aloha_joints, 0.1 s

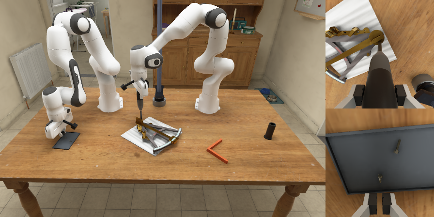R joints -42 18 9 152 -17 10 85, 417 -560 39, 0 -1 -100, 98 -19 0, 6. L joints 9 5 56 132 -6 45 4, 281 -109 229, 1 0 -100, -91 -42 -1, 37. Camera 1387 28 822, -85 0 -53, -1 100 1
[0.162, 0.087, 0.974, 2.297, -0.112, 0.791, 0.076, 0.47, -0.727, 0.315, 0.156, 2.656, -0.295, 0.176, 1.475, 0.08]

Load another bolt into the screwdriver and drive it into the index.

[0.163, 0.093, 0.971, 2.308, -0.121, 0.773, 0.082, 0.34, -0.687, 0.370, 0.112, 2.637, -0.320, 0.139, 1.501, 0.10]
